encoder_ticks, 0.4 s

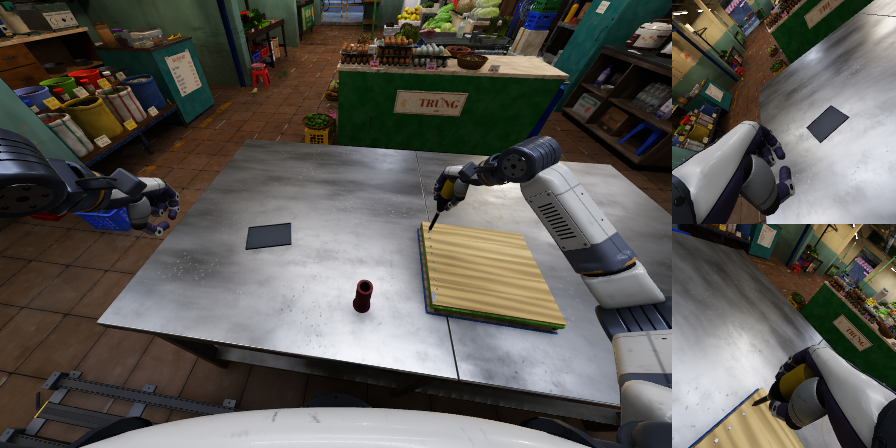R joints 42 50 -26 103 58 -78 15, 594 -299 182, 1 7 -100, 97 26 3, 27, tips 16 24 124, 24 65 125, 6 67 125, -10 43 56, -22 42 51. L joints 81 88 -65 135 74 -76 48, 428 332 267, 0 0 -100, -100 0 0, 3, tips 17 -34 106, 18 -60 107, 7 -44 75, -10 -40 66, -22 -40 59. Torso joints 650. Base. Head 0 48. Camera 130 0 600, 67 0 -74, 0 -100 0
2530,2622,1749,3218,2707,1156,2222,27,16,24,124,24,65,125,6,67,125,-10,43,56,-22,42,51,2965,3055,1313,3584,2893,1183,2594,3,17,-34,106,18,-60,107,7,-44,75,-10,-40,66,-22,-40,59,650,0,0,2048,2048,2593

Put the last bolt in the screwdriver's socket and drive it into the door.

2528,2623,1750,3221,2708,1155,2223,12,17,53,114,22,54,122,5,53,120,-10,44,56,-21,41,52,2966,3055,1314,3585,2893,1182,2594,3,17,-34,106,18,-60,107,7,-44,74,-10,-40,66,-22,-40,59,650,0,0,2048,2048,2594
